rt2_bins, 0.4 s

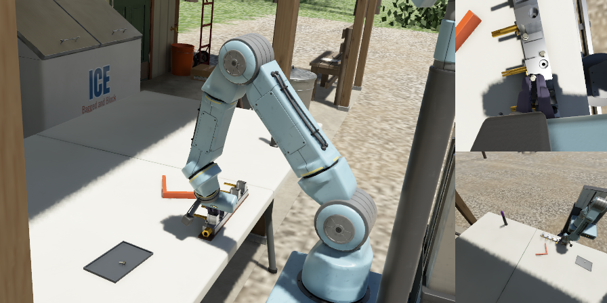R 434 -178 44, 1 -54 -84, -100 2 -2, 8. Base. Camera -12 1024 720, 31 -88 -36, -93 -36 9

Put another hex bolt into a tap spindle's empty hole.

0 128 127 125 142 135 128 255 128 128 128
